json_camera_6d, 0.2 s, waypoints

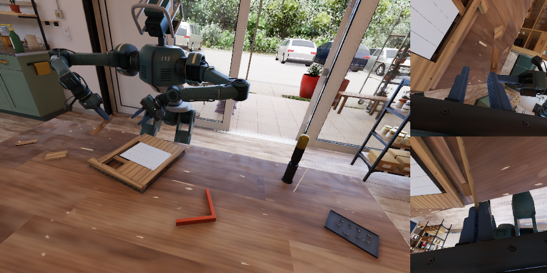R -483 -93 912, 39 67 63, -82 -5 57, 3. L -314 -79 858, -83 52 19, -55 -70 -45, 30. Base. Camera 563, 8 -86 -51
{"right": {"position": [-0.483, -0.093, 0.912], "rotation": [-0.419, 0.738, -0.528, -0.818, -0.055, 0.573], "gripper": 0.003}, "left": {"position": [-0.314, -0.079, 0.858], "rotation": [0.101, 0.484, -0.870, -0.546, -0.704, -0.455], "gripper": 0.030}, "base": [0.000, 0.000, 0.000]}

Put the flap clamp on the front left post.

{"right": {"position": [-0.428, -0.089, 0.899], "rotation": [-0.119, 0.671, -0.731, -0.885, 0.262, 0.385], "gripper": 0.000}, "left": {"position": [-0.329, -0.082, 0.854], "rotation": [0.124, 0.509, -0.852, -0.501, -0.709, -0.496], "gripper": 0.030}, "base": [0.000, 0.000, 0.000]}
